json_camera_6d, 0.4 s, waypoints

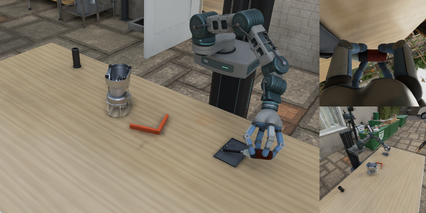R 368 168 1260, -23 95 -21, 6 -20 -98, 49, tips 0 -34 156, 33 0 156, 0 35 156, -33 0 156. Base. Camera 888, 3 -84 -54
{"arm": {"position": [0.368, 0.168, 1.260], "rotation": [0.970, 0.243, 0.012, 0.063, -0.205, -0.977], "gripper": 0.049, "thumb": [0.000, -0.034, 0.156], "index": [0.033, 0.000, 0.156], "middle": [0.000, 0.035, 0.156], "ring": [-0.033, 0.000, 0.156]}, "base": [0.000, 0.000, 0.000]}

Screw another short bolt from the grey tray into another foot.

{"arm": {"position": [0.377, 0.161, 1.247], "rotation": [0.968, 0.252, 0.012, 0.068, -0.213, -0.975], "gripper": 0.034, "thumb": [0.000, -0.010, 0.145], "index": [-0.002, -0.011, 0.137], "middle": [-0.002, 0.004, 0.140], "ring": [0.006, -0.011, 0.133]}, "base": [0.000, 0.000, 0.000]}
